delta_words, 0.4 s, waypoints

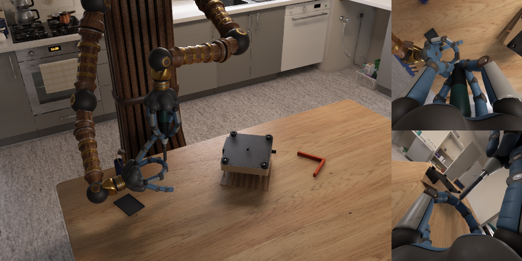R -152 892 1249, 89 -15 42, 43 0 -90, 0, tips 0 -7 163, 137 0 165, -1 9 162, -137 0 164. L -154 755 1257, -4 100 -6, 51 8 86, 22, tips 0 21 177, 13 -8 176, -12 -21 177, -26 12 177. Base. Camera 1832, -2 51 86, 100 4 0

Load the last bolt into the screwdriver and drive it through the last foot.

R right 0t500502499i498500501m501492493r501500501 L right 2 down 2 near 4 tipaway 1 cw 9 tipleft 1 close 15t503479487i471507479m509536474r530488482 B500500500
